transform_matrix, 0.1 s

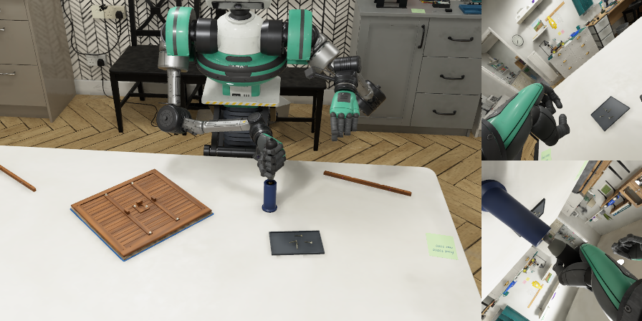R 557 108 170, 93 -36 -6, 35 93 -9, 0, tips 34 65 101, 20 38 69, 5 35 69, -9 31 65, -21 30 63. L 559 303 283, 27 -3 -96, -96 9 -27, 4, tips 17 -33 107, 18 -61 108, 6 -43 74, -10 -40 66, -21 -39 59. Base. Camera 1854 163 1027, -84 -8 -53, -9 100 0
right matrix: -0.087 0.353 0.931 0.557 -0.063 0.931 -0.359 0.108 -0.994 -0.090 -0.059 0.170; gripper: 0.000; thumb: 0.034 0.065 0.101; index: 0.020 0.038 0.069; middle: 0.005 0.035 0.069; ring: -0.009 0.031 0.065; little: -0.021 0.030 0.063
left matrix: -0.099 -0.957 0.273 0.559 -0.995 0.095 -0.028 0.303 0.001 -0.274 -0.962 0.283; gripper: 0.004; thumb: 0.017 -0.033 0.107; index: 0.018 -0.061 0.108; middle: 0.006 -0.043 0.074; ring: -0.010 -0.040 0.066; little: -0.021 -0.039 0.059
base: 0.000 0.000 0.000

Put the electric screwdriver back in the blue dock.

right matrix: -0.093 0.353 0.931 0.557 -0.062 0.931 -0.359 0.108 -0.994 -0.091 -0.065 0.160; thumb: 0.033 0.066 0.101; index: 0.020 0.044 0.056; middle: 0.006 0.043 0.057; ring: -0.009 0.042 0.054; little: -0.022 0.041 0.047
left matrix: -0.099 -0.957 0.273 0.558 -0.995 0.095 -0.028 0.303 0.001 -0.274 -0.962 0.283; thumb: 0.017 -0.033 0.106; ring: -0.010 -0.040 0.065; little: -0.021 -0.039 0.060
